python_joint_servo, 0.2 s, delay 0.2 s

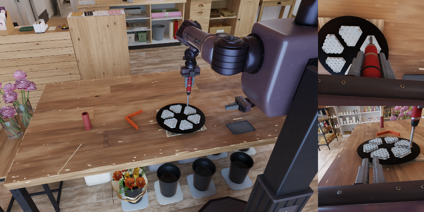R joints 42 32 -99 55 7 62 -136, 451 -45 876, 0 99 -13, 100 0 0, 8. L joints 90 10 -126 49 -61 22 -44, 618 149 963, 0 0 -100, 0 -100 0, 29. Torso joints 875. Base. Camera -520 563 1644, 80 -16 -58, -20 -98 -1
right.servo_j([0.741, 0.566, -1.729, 0.960, 0.122, 1.076, -2.371])
right.gripper.move(0.008)
left.servo_j([1.568, 0.167, -2.199, 0.864, -1.060, 0.386, -0.770])
left.gripper.move(0.029)
torso.move(0.875)
base.move(0.000, 0.000, 0.000)

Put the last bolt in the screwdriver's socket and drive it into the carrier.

right.gripper.move(0.009)
left.servo_j([1.557, 0.162, -2.203, 0.852, -1.052, 0.387, -0.772])
left.gripper.move(0.000)
